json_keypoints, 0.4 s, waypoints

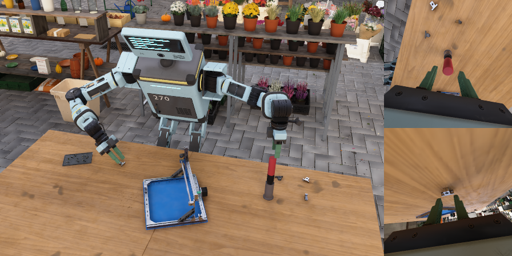R 502 -149 35, 13 69 -71, -98 19 0, 28. L 548 626 257, 0 0 -100, 97 26 1, 50. Base. Camera 1898 658 1190, -81 -24 -53, -28 96 -2
{"right": {"points": [486.3, -232.4, 119.9, 525.7, -153.6, 34.9, 478.3, -144.4, 35.1]}, "left": {"points": [547.6, 626.0, 376.9, 582.1, 635.5, 257.1, 514.3, 617.5, 256.7]}, "base": [0.0, 0.0, 0.000]}

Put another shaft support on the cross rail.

{"right": {"points": [485.4, -233.9, 98.4, 525.3, -154.7, 14.0, 477.8, -145.7, 13.9]}, "left": {"points": [547.7, 626.0, 376.7, 582.3, 635.5, 257.0, 514.6, 617.4, 256.5]}}
